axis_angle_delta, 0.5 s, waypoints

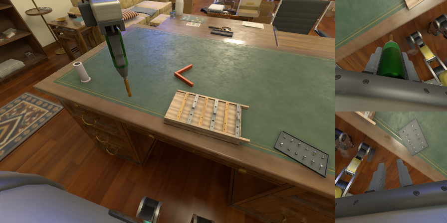R 381 -267 257, 1 0 -100, 68 -73 1, 25. L 399 243 279, 0 -1 -100, -73 -68 1, 38. Base. Head 17 50. Camera 113 23 461, 62 19 -77, 29 -96 0

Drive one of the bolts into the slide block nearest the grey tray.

right position: 0.3 0.2 0.0; rotation: -0.10 0.26 0.96 0.5
left position: -0.2 0.2 0.1; rotation: -0.02 -0.78 0.62 0.7; gripper: 0.0
base: 6.6 -0.3 -4.9
head: -0.1 0.0
